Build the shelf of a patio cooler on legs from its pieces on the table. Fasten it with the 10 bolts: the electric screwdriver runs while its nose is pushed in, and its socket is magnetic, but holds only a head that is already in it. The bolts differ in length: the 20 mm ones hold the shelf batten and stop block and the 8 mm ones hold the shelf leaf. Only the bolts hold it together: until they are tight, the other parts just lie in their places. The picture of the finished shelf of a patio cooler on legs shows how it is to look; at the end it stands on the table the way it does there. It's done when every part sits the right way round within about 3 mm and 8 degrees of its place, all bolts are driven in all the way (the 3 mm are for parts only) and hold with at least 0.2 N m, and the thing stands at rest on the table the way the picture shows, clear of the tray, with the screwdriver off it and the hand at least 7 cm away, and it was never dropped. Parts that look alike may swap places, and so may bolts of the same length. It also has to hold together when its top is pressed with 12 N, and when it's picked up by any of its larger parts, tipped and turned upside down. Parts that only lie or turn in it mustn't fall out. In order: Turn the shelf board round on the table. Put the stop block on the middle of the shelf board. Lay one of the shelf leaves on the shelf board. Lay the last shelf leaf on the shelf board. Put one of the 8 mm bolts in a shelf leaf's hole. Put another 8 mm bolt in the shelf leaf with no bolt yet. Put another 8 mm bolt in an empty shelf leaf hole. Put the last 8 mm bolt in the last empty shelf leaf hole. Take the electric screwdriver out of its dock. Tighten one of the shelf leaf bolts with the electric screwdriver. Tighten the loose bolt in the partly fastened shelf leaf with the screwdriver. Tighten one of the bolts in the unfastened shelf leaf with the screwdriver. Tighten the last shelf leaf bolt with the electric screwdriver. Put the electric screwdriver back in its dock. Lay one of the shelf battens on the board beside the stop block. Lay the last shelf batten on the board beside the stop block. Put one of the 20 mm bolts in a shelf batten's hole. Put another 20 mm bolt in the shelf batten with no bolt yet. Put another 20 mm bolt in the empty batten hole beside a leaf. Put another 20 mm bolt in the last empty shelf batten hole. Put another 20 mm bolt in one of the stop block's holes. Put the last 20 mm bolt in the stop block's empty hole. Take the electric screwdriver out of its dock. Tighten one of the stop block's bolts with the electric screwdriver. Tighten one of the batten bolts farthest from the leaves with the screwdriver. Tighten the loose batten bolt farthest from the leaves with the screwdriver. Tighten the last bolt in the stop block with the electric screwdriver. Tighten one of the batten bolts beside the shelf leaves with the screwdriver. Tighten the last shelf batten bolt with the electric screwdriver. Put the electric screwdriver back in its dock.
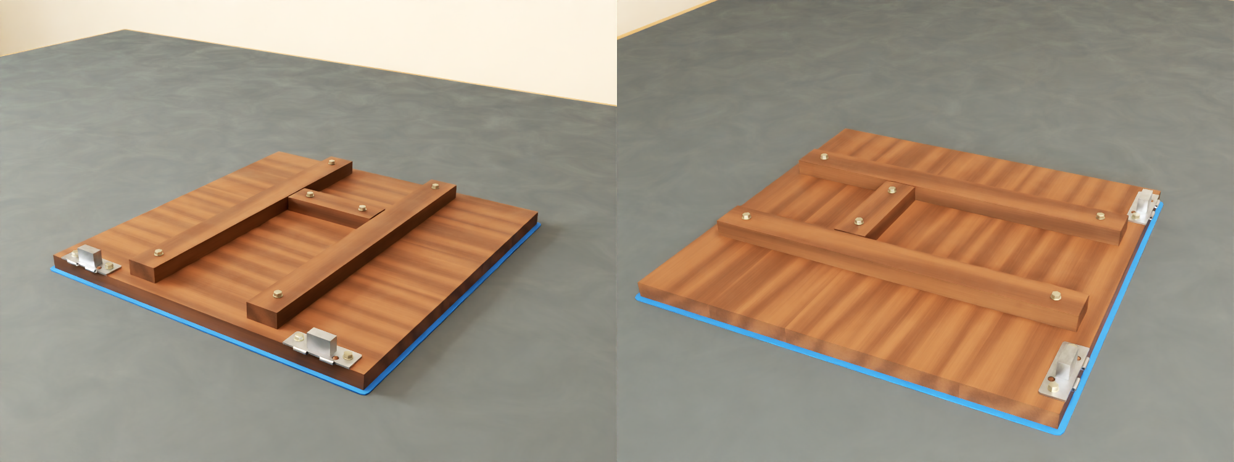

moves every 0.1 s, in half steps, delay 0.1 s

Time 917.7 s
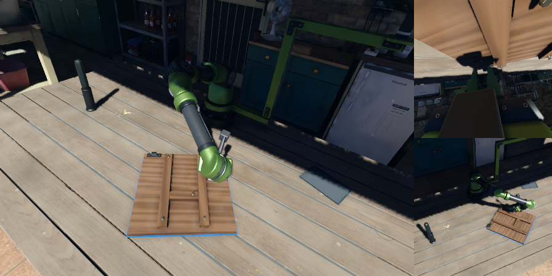C539 R517635387506568573400499509020e483570412

R504498499504536499500
R504500499502536498500
R502500502502536498500
R502498502504536497500
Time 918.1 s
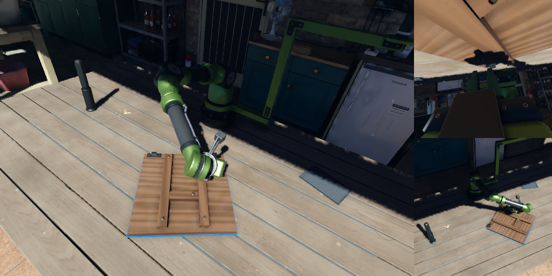C539 R517635387529565570408500539020e475575417

R502498500504536497500e460524532
R502500500502536500500
R502500500502536500500
R502500500504536497500
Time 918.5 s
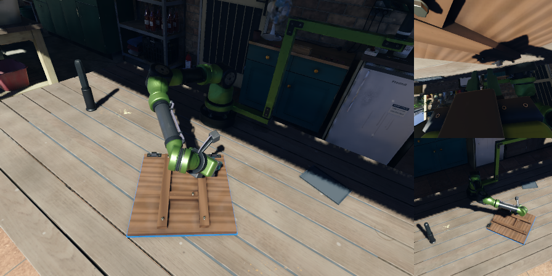C539 R518635387548563561422500562020e466580424

R502500500503536495500e461526542
R502500500502536498500
R502500502502536498500
R502500502501536496500
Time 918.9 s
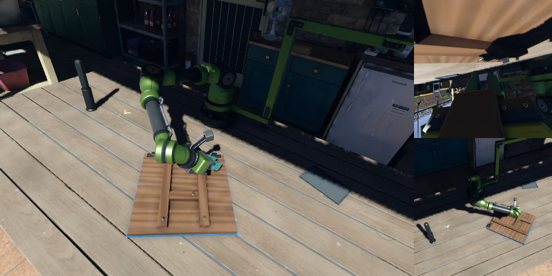C539 R518635387564561546442500581020e458584433

R502500500501536496500e470524553
R500500500502536498500
R500500500502536498500
R500502500501532496500
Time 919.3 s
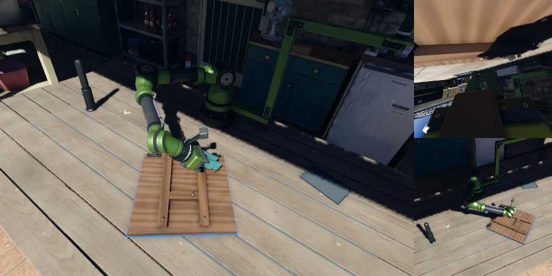C539 R519635387575559530463500593020e452588444

R502504500499528496500e484522544
R500506500500520498500
R500506500500512500500
R500506500
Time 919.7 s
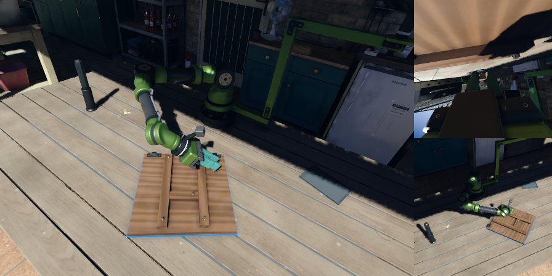C539 R519635387581557511486500599020e448592454

hold
hold
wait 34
R500500500500500500492
R500504502
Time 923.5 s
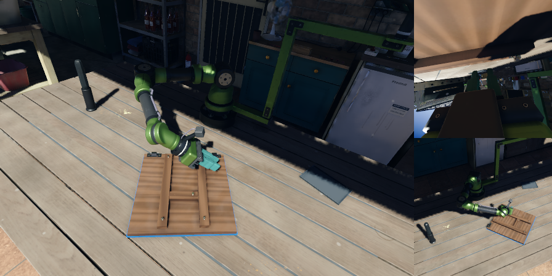C539 R519636387581558510488500599020e448592454

R500508502500502500500
R501514504
R501520504500502500500
R500520502500502500500
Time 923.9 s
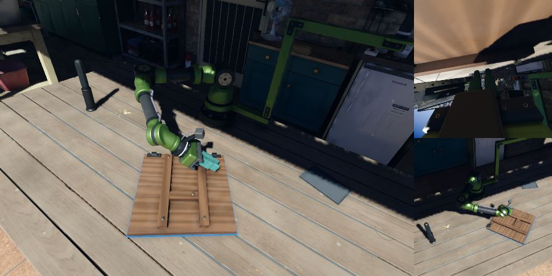C539 R519639387581558509489500599012e448593455

R500516502
R500512502
R500508500
hold
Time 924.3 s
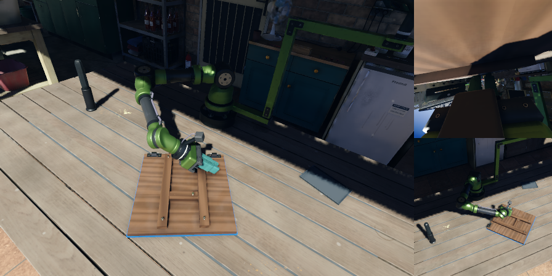C539 R519642388581557508490500600012e448594455

hold
R500502500500502500488
hold
R500502500500500500500
hold
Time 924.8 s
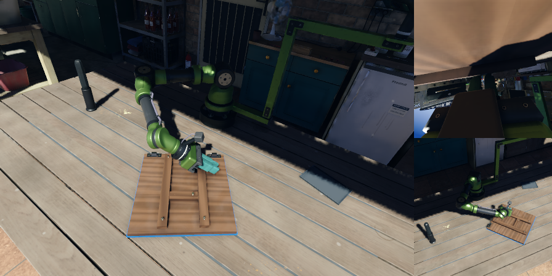C539 R519642388582557507491500600007e447595456

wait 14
R500500500
R498494500
R498486500499500504500e500492500
R497476496498498511500
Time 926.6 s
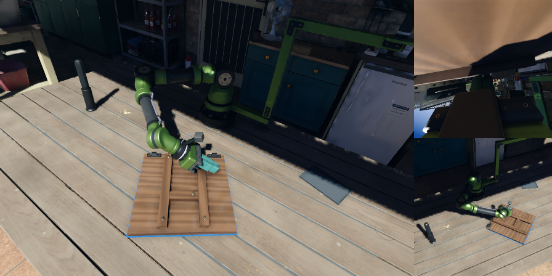C539 R519641388582557508491500600006e447594456

R495474493499496516500
R492474489498496523500
R485476485496496529500
R480480482494494534500
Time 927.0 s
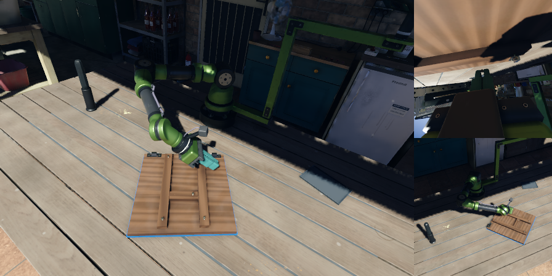C539 R518637387576565509489500599006e448586453

R477482476494494534500e521440473
R476486472494494534500
R474490472495494536500
R472492473493496536500
